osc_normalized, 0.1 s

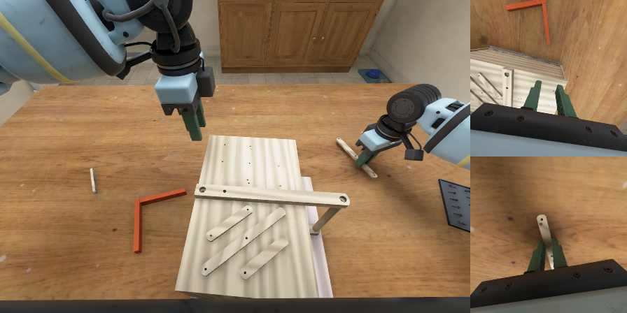R 559 -387 27, 0 0 -100, -35 94 0, 14. L 489 70 231, -3 -7 -100, 100 -8 -3, 29. Base. Camera 205 -1 497, 62 0 -78, -1 -100 0

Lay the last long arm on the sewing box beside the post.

[0.005, 0.054, 0.079, 0.046, -0.027, 0.004, 1.00, 0.028, 0.003, 0.033, -0.093, 0.053, 0.014, 0.47, 0.000, 0.000, 0.000]
